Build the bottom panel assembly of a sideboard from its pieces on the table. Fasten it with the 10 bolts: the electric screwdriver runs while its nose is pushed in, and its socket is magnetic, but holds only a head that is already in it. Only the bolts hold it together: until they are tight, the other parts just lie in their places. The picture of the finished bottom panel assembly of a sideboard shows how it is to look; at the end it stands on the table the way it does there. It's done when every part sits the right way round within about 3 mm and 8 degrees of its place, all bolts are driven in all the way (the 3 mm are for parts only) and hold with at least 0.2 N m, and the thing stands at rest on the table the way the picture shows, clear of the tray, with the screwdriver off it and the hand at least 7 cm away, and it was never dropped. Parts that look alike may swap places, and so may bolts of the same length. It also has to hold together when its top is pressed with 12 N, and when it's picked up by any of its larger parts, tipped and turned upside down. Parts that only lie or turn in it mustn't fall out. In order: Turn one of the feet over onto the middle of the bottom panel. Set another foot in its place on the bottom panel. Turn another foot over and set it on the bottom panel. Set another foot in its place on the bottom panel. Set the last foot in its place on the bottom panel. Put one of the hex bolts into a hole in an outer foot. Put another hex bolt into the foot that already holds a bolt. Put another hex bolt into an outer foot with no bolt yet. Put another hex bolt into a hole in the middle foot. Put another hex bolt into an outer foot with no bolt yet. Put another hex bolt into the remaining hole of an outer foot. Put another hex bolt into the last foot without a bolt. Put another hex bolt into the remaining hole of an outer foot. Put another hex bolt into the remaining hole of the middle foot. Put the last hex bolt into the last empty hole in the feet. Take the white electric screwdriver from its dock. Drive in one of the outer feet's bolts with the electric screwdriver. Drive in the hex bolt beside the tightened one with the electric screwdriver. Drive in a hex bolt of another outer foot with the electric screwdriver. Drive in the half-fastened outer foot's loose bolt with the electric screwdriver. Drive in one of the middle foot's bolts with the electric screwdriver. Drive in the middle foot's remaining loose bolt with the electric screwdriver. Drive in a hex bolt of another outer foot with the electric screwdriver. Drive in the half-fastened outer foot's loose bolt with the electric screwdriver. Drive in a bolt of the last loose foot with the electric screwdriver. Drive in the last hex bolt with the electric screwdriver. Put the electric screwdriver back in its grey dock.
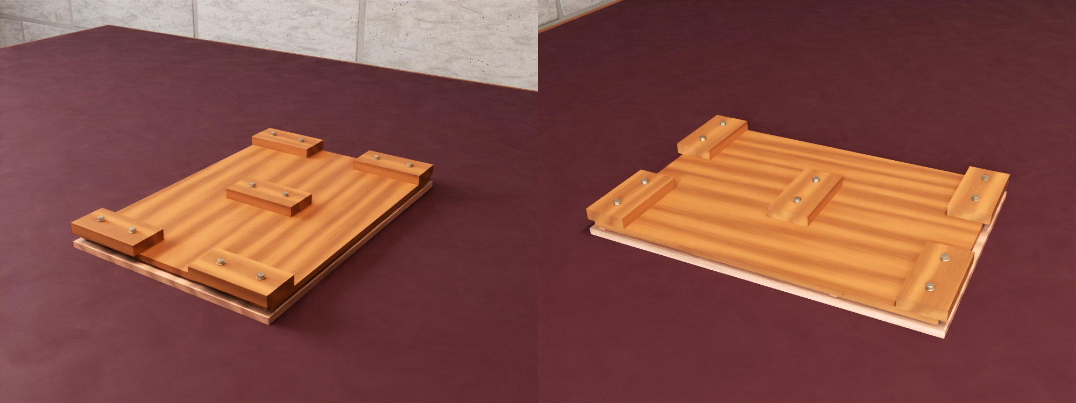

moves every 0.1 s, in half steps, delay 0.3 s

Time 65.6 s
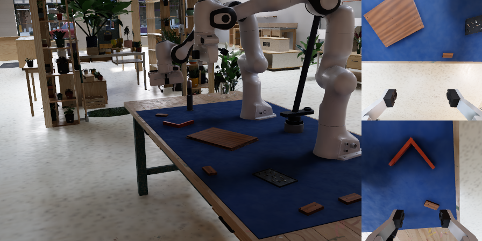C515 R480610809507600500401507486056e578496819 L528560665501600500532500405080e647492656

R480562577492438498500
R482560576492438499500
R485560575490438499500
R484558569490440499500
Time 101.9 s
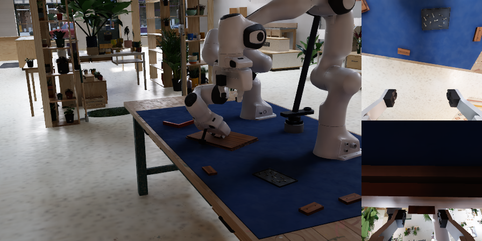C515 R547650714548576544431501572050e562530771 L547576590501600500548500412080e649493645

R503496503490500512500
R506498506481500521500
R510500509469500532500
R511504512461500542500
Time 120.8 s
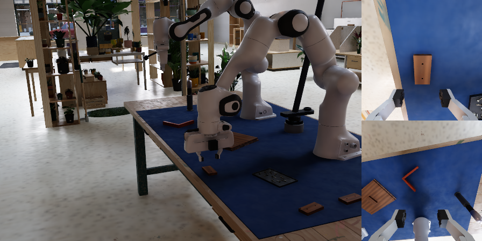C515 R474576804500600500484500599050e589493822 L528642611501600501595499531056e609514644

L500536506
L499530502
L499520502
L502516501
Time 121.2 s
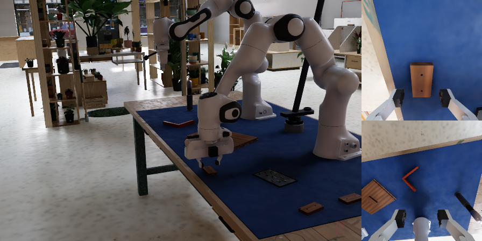C515 R474576804500600500484500599050e589493822 L528650613500600500595500531056e605518644

L500508500
L498506499
hold
hold
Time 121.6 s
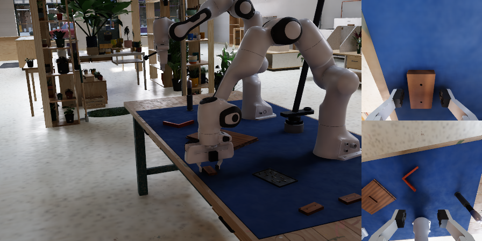C515 R474576804500600500484500599050e589493822 L529654613500600500595500531056e603521643

L502500501500500500494
hold
L500500500
L498500499500500500494
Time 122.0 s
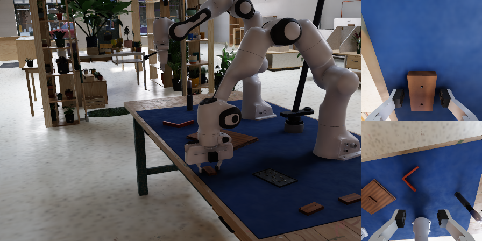C515 R474576804500600500484500599050e589493822 L528655613500600500595500531056e603521643

L500500500
L500500500500500500494
hold
L500500500500500500494
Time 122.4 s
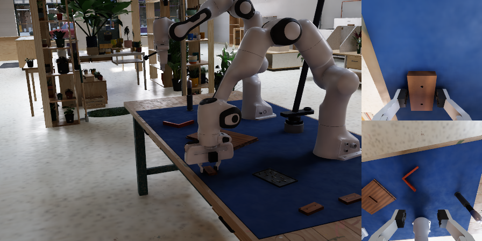C515 R474576804500600500484500599050e589493822 L528655613500600500595500531044e603521643

hold
hold
hold
L500500500500500500494
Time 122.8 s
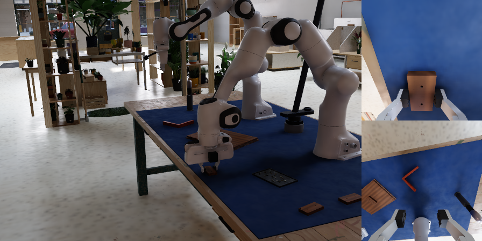C515 R474576804500600500484500599050e589493822 L528655613500600500595500531036e603521643

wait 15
L500498500
L500492500
L500486506
L500478515500504500500
L498476533500510500500
L496474551500516500500
L496480572501520498500
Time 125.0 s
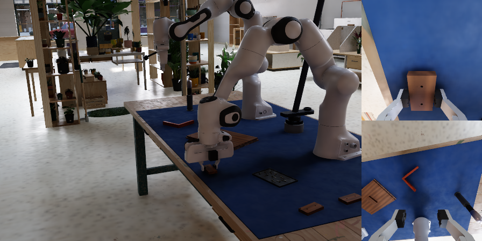C515 R474576804500600500484500599050e589493822 L528653614500600500595500531036e603520644

L494484591501526498500
L494490603500530500500
L495490609500532500500
L495490608500530500500
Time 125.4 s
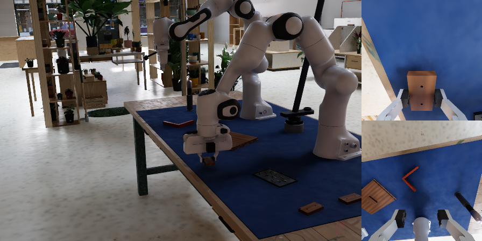C515 R474576804500600500484500599050e589493822 L528648626500600501598500519036e606516648

L495490609500532500500
L496494610500532500500
L495496608500532500500
L495494608500532500500
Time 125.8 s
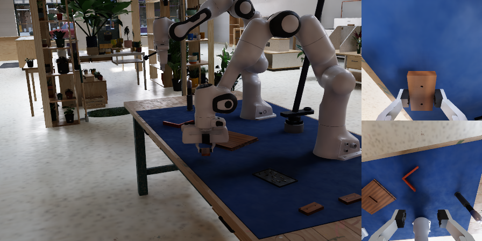C515 R474576804500600500484500599050e589493822 L526646648500600500600500496036e608514655

L495492609500532500500
L494488611502530501500
L494490611502530501500
L493490609500532500500
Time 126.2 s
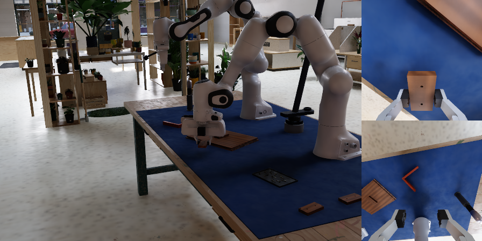C515 R474576804500600500484500599050e589493822 L525645671500600500596500473036e609514662

L495492609500532500500
L493492607500532500500
L494494605500530500500
L495494595502528501500
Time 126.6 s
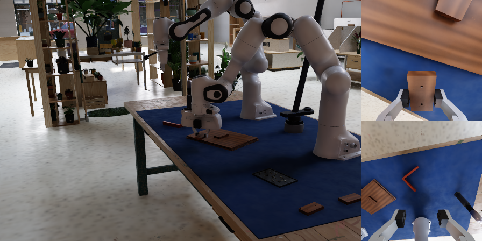C515 R474576804500600500484500599050e589493822 L524642694501600500587499451036e609515669

L495494580502522501500
L498496558502516501500
L498496539500512500500
L500498521
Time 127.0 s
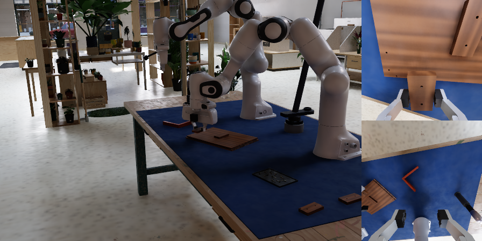C515 R474576804500600500484500599050e589493822 L523641715501600500575499434036e607519676

hold
L497500501501500503500
L498500499
L500500500500500500500
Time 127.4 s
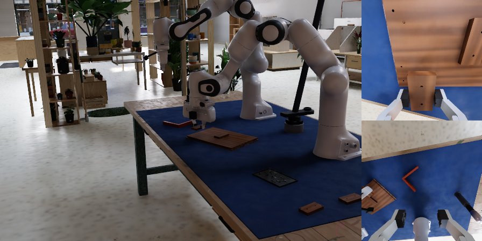C515 R474576804500600500484500599050e589493822 L522641723501600500570499428036e607521679

hold
hold
hold
hold
hold
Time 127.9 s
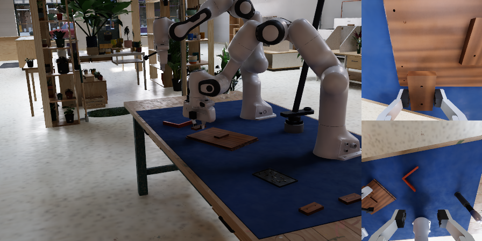C515 R474576804500600500484500599050e589493822 L522641723501600500570500428036e607521679

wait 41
L496502505
L490506512
L483512522
L473520531
L471524531
L478528524
L485526514
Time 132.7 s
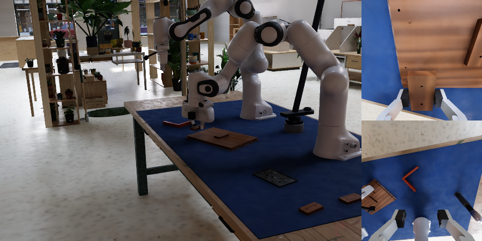C515 R474576804500600500484500599050e589493822 L520642725501600500570500428036e605523680

L493526508
L497520501
L502514501
L502508501
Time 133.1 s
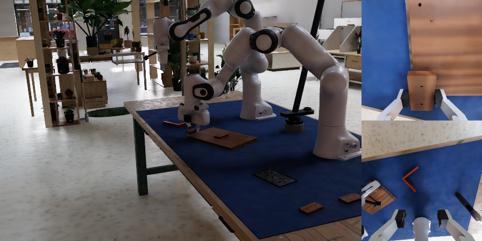C515 R474576804500600500484500599050e589493822 L515647730501600500570499428036e601531683

L502506501
hold
hold
hold
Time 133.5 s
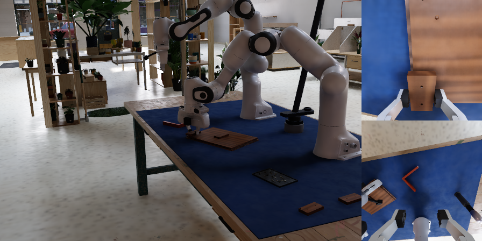C515 R474576804500600500484500599050e589493822 L515651731500600500570500428036e600533684

hold
hold
hold
hold
hold
L500502500501500498514
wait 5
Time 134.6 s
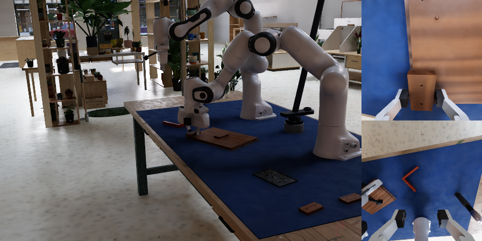C515 R474576804500600500484500599050e589493822 L515651731501600500570499428047e600533684

hold
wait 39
L500500500496500499500
L500500500495500496500
L500502500495500496500
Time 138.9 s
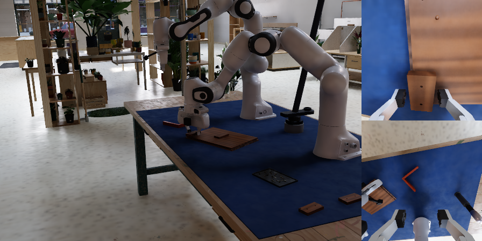C515 R474576804500600500484500599050e589493822 L515651731501600500570499428050e600533684

L501502498495500496500
L502502501495500496500
hold
hold
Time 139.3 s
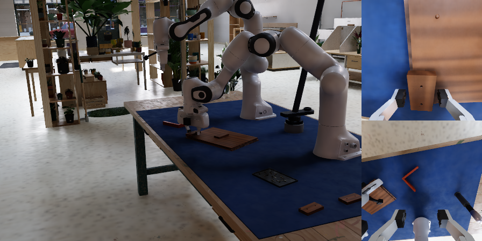C515 R474576804500600500484500599050e589493822 L515651730503600497570496429050e600534684

hold
L500500500500500500494
hold
hold
L500500500498500499494
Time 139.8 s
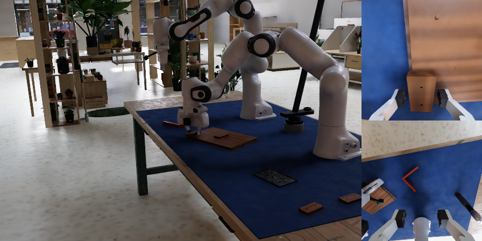C515 R474576804500600500484500599050e589493822 L515651731505600495570493429050e600535685

hold
L500500500500500500494
hold
hold
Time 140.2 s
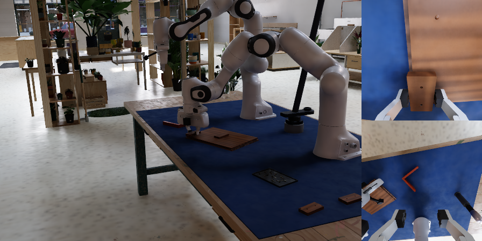C515 R474576804500600500484500599050e589493822 L515651731505600495570493429038e600535685

hold
L500500500500500500494
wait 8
L500498500502500501500
L500498500503500503500
L498496499505500506500
L500496500506500506500
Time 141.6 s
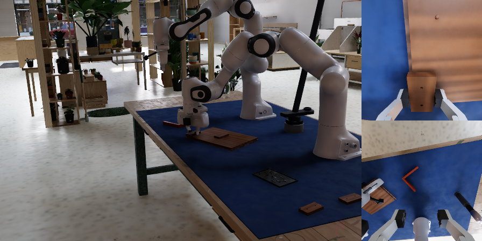C515 R474576804500600500484500599050e589493822 L515651731505600495570493429036e600535685

L500498500506500506500
L500502500
L500504500
L500504500
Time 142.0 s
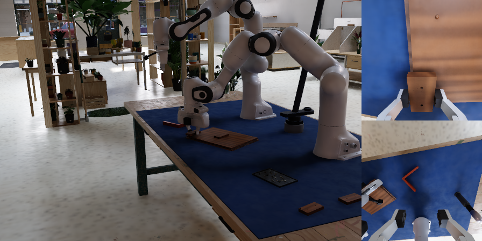C515 R474576804500600500484500599050e589493822 L515650730501600499570498429036e600533684

L500504500
hold
hold
hold
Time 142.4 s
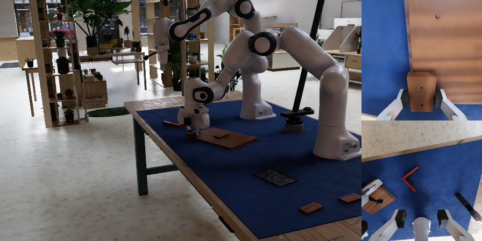C515 R474576804500600500484500599050e589493822 L515651731500600500570500428036e600533684

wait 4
L501502498500500500515
L501502498500500500514
hold
hold
L499498502
hold
hold
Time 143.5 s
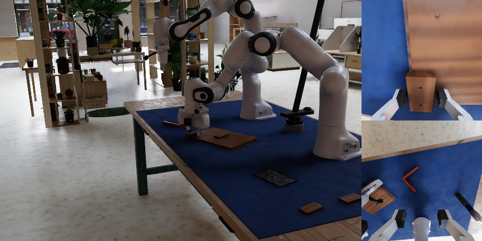C515 R474576804500600500484500599050e589493822 L515651730500600499570499428050e600533684

hold
hold
hold
hold
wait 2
